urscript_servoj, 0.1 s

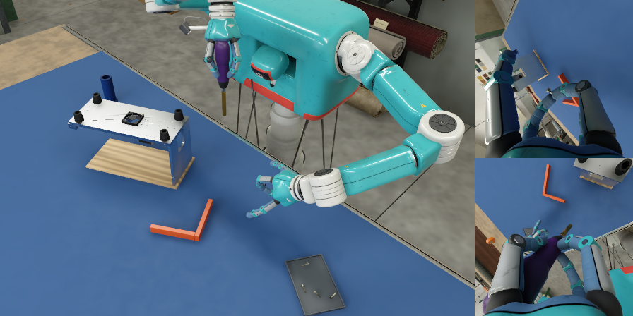R joints 112 18 -51 80 -92 94 86, 422 116 357, 28 31 -91, -96 1 -29, 24, tips 0 -22 121, 16 0 118, 0 15 118, -20 0 120. L joints 46 80 -49 97 -40 60 127, 456 290 112, 5 -82 -57, -47 49 -73, 0, tips 0 5 110, 75 0 122, 0 -5 111, -75 0 122. Torso joints 347. Base. Camera 1054 800 910, -53 -53 -66, -71 70 1
servoj([1.9610, 0.3084, -0.8953, 1.3962, -1.6088, 1.6443, 1.5059]) # right
rq_move(207) # right
set_thumb([0.000, -0.022, 0.121]) # right
set_index([0.016, 0.000, 0.118]) # right
set_middle([0.000, 0.015, 0.118]) # right
set_ring([-0.020, 0.000, 0.120]) # right
servoj([0.7977, 1.3949, -0.8579, 1.6943, -0.7054, 1.0459, 2.2101]) # left
rq_move(255) # left
set_thumb([0.000, 0.005, 0.110]) # left
set_index([0.075, 0.000, 0.122]) # left
set_middle([0.000, -0.005, 0.111]) # left
set_ring([-0.075, 0.000, 0.122]) # left
set_torso([0.347])
set_base([0.000, 0.000, 0.0000])

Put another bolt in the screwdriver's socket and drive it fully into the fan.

servoj([1.9619, 0.3092, -0.8943, 1.3970, -1.6083, 1.6450, 1.5064]) # right
rq_move(237) # right
set_thumb([-0.001, 0.004, 0.104]) # right
set_index([-0.003, -0.011, 0.106]) # right
set_middle([-0.006, 0.000, 0.110]) # right
set_ring([0.013, -0.010, 0.096]) # right
servoj([0.7433, 1.3733, -0.8472, 1.7318, -0.5800, 0.9748, 2.3107]) # left
rq_move(254) # left
set_thumb([0.000, 0.000, 0.107]) # left
set_index([0.076, 0.000, 0.122]) # left
set_middle([0.000, 0.003, 0.104]) # left
set_base([0.000, 0.000, -0.0001])
